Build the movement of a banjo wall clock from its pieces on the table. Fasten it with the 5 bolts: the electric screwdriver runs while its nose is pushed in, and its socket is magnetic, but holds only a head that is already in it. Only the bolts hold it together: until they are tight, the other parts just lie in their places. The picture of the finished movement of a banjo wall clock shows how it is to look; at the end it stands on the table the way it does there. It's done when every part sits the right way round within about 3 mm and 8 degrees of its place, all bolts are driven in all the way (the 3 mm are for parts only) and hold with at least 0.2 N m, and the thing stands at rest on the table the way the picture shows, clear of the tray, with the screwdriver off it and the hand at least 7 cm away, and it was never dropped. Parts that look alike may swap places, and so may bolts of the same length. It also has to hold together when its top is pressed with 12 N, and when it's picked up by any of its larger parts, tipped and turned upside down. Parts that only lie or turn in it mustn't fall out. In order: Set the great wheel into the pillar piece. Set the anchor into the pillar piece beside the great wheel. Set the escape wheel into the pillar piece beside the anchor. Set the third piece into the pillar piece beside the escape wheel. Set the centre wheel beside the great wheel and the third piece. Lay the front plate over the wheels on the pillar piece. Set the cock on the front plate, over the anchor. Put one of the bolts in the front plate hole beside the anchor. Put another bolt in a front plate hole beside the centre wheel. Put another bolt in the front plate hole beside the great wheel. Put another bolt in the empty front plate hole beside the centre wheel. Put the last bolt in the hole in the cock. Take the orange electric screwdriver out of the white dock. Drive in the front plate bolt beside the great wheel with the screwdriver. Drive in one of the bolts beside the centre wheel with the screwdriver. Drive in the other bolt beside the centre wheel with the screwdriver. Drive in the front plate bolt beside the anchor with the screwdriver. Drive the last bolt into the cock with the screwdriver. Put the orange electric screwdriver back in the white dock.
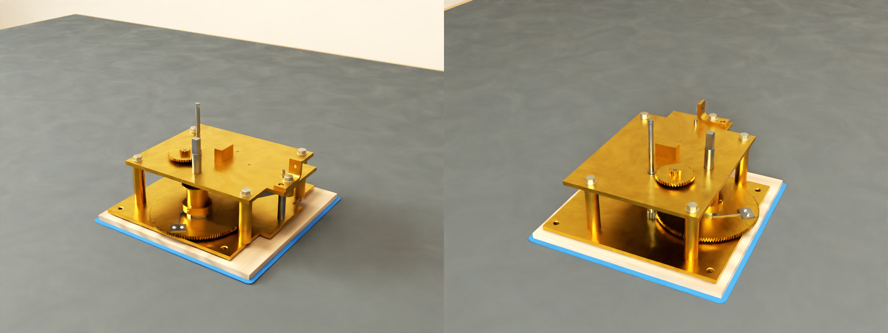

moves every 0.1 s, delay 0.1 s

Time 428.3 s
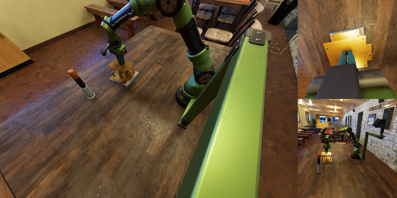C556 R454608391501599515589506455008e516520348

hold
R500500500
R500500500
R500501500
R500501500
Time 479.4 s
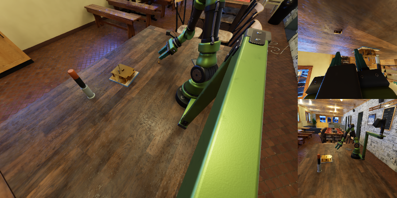C556 R521614420429570509502515401044e552511369

R526511500496512513500
R523512499496511514500
R521513498496511514500
R515514499497511513500
R508514501498510512500
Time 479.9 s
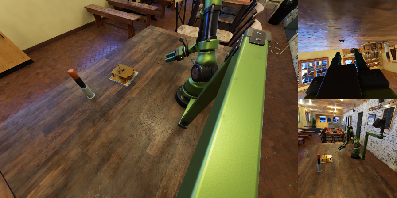C556 R534620420417551522477505403044e559518384

R500513502499507509500
R492511501499504506500
R491507501
hold
R499500500500500500500
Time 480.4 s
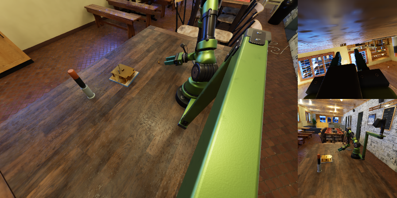C556 R532626421413541529468499405044e563527395

hold
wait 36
R498501501500500500488
R493504504
R486507507500499501471
R482510508
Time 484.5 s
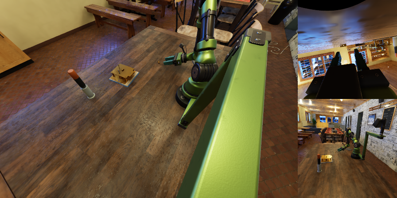C556 R530627422413541529468499405044e562528395

R481511508499499501476
R484509507
R489506505
R494503502
R497501500
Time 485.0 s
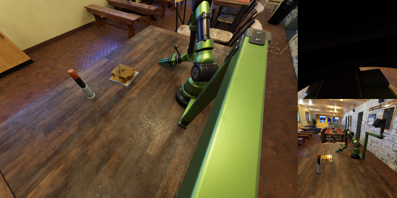C556 R522631425412540527470498405014e557533399

R498501500
hold
R499501500
R498501501
R498501501
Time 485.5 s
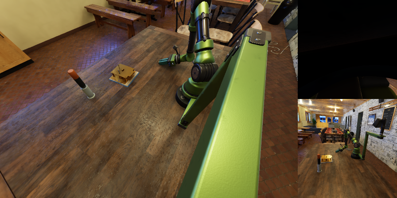C556 R521632425412540527469498405014e556533399

hold
R500501500
R500500500500500500486
hold
hold
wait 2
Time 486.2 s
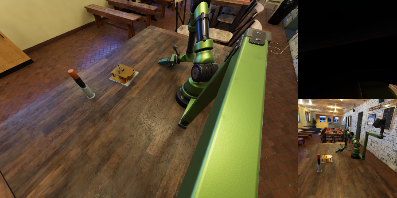C556 R520632425412540527470498405002e556533400

hold
hold
hold
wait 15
R500494500
R499485500500500499500
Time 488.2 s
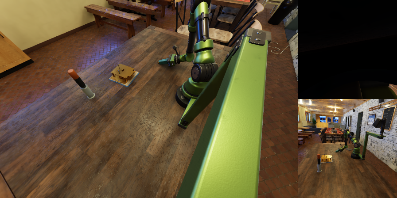C556 R520632425412540527470498405002e556533400

R495473499502498498500
R491464498504496497500
R487464497508493496500
R483472494511490494500
R480481493512488493500
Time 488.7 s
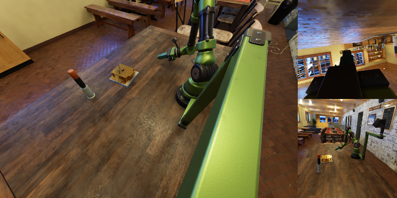C556 R517618425413542525475506403002e554521386

R479488492512488492500
R480492492512488493500
R481494492512488493500
R482496492513488493500
R483498492513488493500
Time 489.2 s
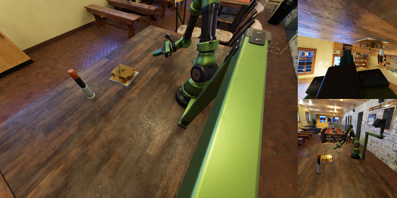C556 R508611421414548517496527404002e551514375

R483499492513488493500
R482499492513488493500
R483499490512488493500
R484499490512487493500
R485499490512487494500
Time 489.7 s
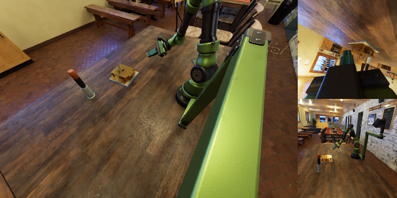C556 R497610416419557510525550417002e548511369

R485500491512487494500
R485500491513488494500
R485500490513488494500
R486500490512487494500
R487500491512487494500
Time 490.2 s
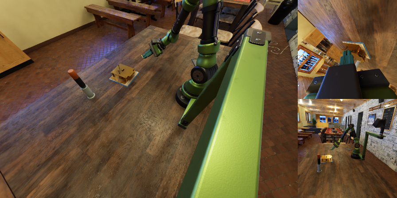C556 R490610411423564506546562437002e547510364

R488499491512487494500
R488499490512487494500
R488499489512487494500
R488499489512487494500
R489499489512487494500
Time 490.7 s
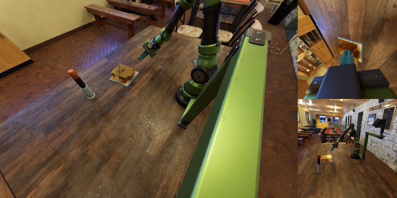C556 R483610406430571503566567466002e546509360

R490500489512487494500
R491500489512486494500
R491500489511486494500
R492500489511487494500
R492499489511487494500
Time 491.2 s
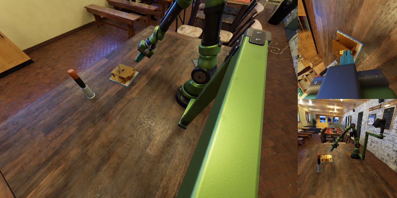C556 R477610399438578503578562502002e545508356

R493499489511486494500
R493499489511486494500
R494499489511486494500
R494499489511486494500
R495499489511486494500
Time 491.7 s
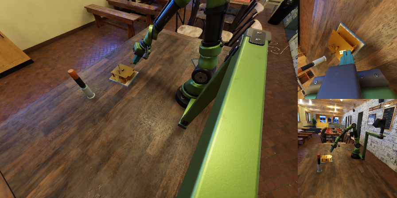C556 R473609393446584505580549535002e545507352

R495499489511486494500
R497499489510486494500
R498499488510486494500
R499500488510486494500
R499501488510486493500
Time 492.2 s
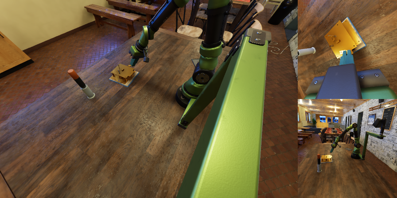C556 R471609388453588509572533561002e545506348

R499501488510486493500
R500502489511485494500
R501505490510486494500
R500508491508488494500
R500510493506491495500
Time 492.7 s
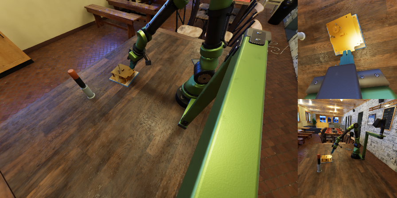C556 R471610381461591516553509584002e545506345

R500511495505493497500
R500508496
hold
R500500499500500500500
hold
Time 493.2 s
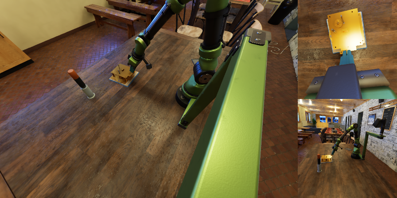C556 R471614379464591518545500590002e541507344

R500500500
hold
hold
hold
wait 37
R500501501
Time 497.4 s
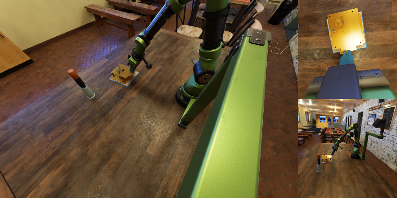C556 R471614379464591518545500590002e541507344

R500502501
R500503501499500500500
R500504501
R500504501
R500504500499500500500
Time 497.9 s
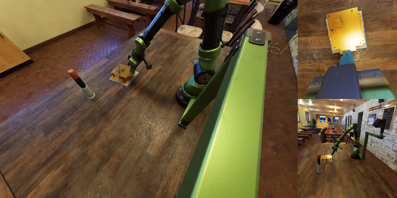C556 R471615379464592517545501590002e540507345

R500504500
R500504501499501500500
hold
hold
hold
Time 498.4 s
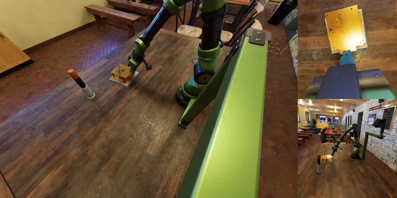C556 R471617379464592516545502589002e539508346

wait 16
R499500500
hold
hold
R500500501
hold
R500499501
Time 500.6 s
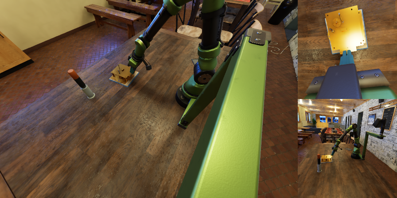C556 R471617380464592516545502589002e539508346

hold
R500499501
hold
hold
hold
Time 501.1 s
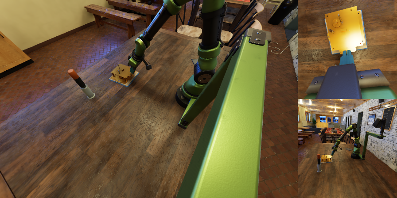C556 R471617380464592516545502589002e539508346

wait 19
R500501500
R500502500
R500502500
hold
R500501500
